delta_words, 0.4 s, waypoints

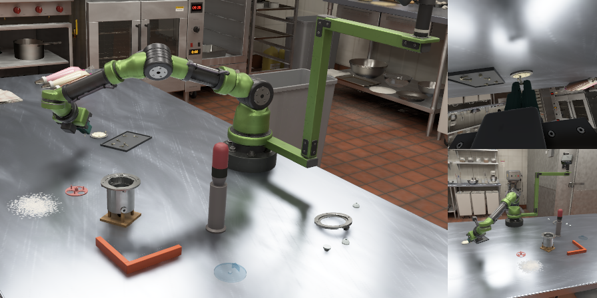R -385 604 1670, 22 63 75, -96 0 28, 6. Camera 657, 2 36 93, 100 -6 0

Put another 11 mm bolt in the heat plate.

R right 2 down 6 away 66 tipaway 0 close 6
